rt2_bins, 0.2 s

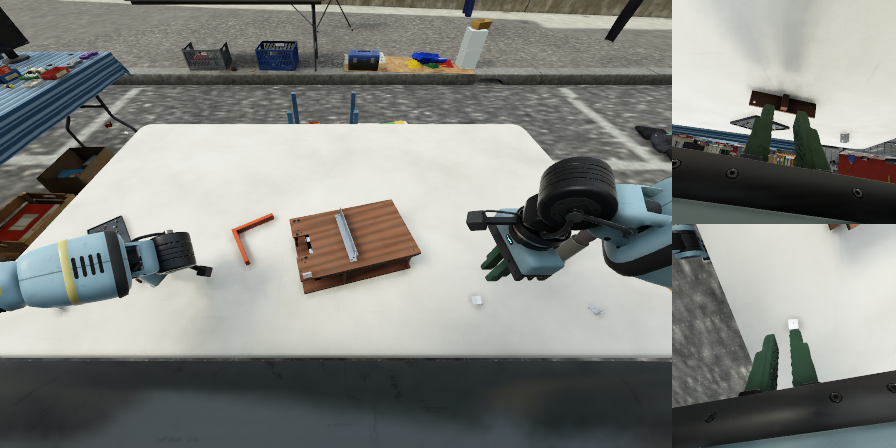R 378 -300 182, 0 -1 -100, 100 1 0, 14. L 461 461 47, 24 67 -71, -94 34 0, 22. Base. Camera 160 0 603, 62 0 -78, 0 -100 0

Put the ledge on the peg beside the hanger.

0 128 128 128 128 128 128 223 129 132 125 128 127 130 205 128 128 128
